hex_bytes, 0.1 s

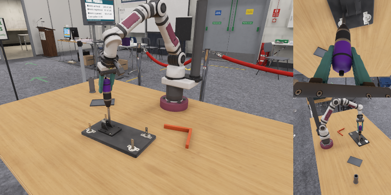R -185 274 774, -24 91 32, -80 0 -61, 36. Camera 1232, 0 38 93, 100 0 0

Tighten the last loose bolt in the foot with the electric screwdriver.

800800800800800800AC9
